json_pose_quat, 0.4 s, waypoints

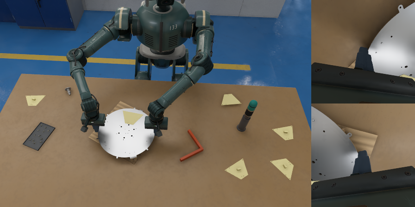R 558 -306 36, 1 -1 -100, 0 -100 1, 0. L 557 6 36, 0 1 -100, 0 -100 -1, 0. Base. Camera 1229 51 1173, -60 -4 -80, -7 100 0
{"right": {"position": [0.558, -0.306, 0.036], "rotation": [0.007, 1.000, -0.001, 0.003], "gripper": 0.000}, "left": {"position": [0.557, 0.006, 0.036], "rotation": [0.005, -1.000, -0.002, 0.000], "gripper": 0.000}, "base": [0.000, 0.000, 0.000]}

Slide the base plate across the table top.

{"right": {"position": [0.555, -0.297, 0.036], "rotation": [-0.001, 1.000, 0.003, 0.004]}, "left": {"position": [0.554, 0.001, 0.037], "rotation": [0.002, -1.000, 0.000, -0.002]}, "base": [0.000, -0.001, 0.000]}
